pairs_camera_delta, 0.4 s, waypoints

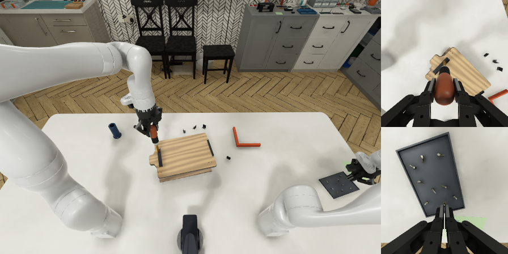R 762 235 810, 0 63 77, -1 -77 63, 2. L -158 10 707, 0 64 77, 56 -64 53, 34. Camera 1581, 0 -63 -77

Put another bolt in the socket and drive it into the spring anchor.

R: grip=-2 | L: position x=-1 y=+5 z=+4 rotation rx=+0.1 ry=+0.0 rz=+0.1 grip=-34
